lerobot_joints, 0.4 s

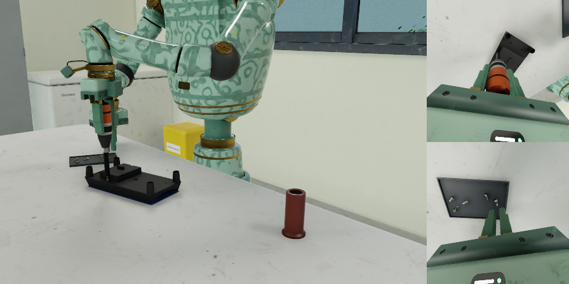R joints 30 20 -55 99 72 -119 12, 371 -99 43, 0 0 -100, -99 11 0, 10. L joints 55 21 -52 84 97 -130 33, 507 145 172, 0 0 -100, -87 -50 0, 36. Torso joints 388. Base. Camera 968 1070 395, -64 -72 -25, -75 66 0
{"right_j1.pos": 29.7, "right_j2.pos": 20.0, "right_j3.pos": -55.0, "right_j4.pos": 99.0, "right_j5.pos": 72.3, "right_j6.pos": -119.4, "right_j7.pos": 11.7, "right_grip.pos": 9, "left_j1.pos": 55.0, "left_j2.pos": 21.1, "left_j3.pos": -51.6, "left_j4.pos": 84.4, "left_j5.pos": 97.1, "left_j6.pos": -130.0, "left_j7.pos": 32.6, "left_grip.pos": 33, "t1.pos": 388.3, "forward.pos": 0.0, "left.pos": 0.0, "turn_left.pos": 0.0}

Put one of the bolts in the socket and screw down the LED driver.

{"right_j1.pos": 29.7, "right_j2.pos": 20.0, "right_j3.pos": -55.1, "right_j4.pos": 99.0, "right_j5.pos": 72.3, "right_j6.pos": -119.4, "right_j7.pos": 11.7, "right_grip.pos": 9, "left_j1.pos": 54.9, "left_j2.pos": 20.9, "left_j3.pos": -51.6, "left_j4.pos": 84.2, "left_j5.pos": 96.8, "left_j6.pos": -129.7, "left_j7.pos": 32.3, "left_grip.pos": 24, "t1.pos": 388.4, "forward.pos": 0.0, "left.pos": 0.0, "turn_left.pos": 0.0}
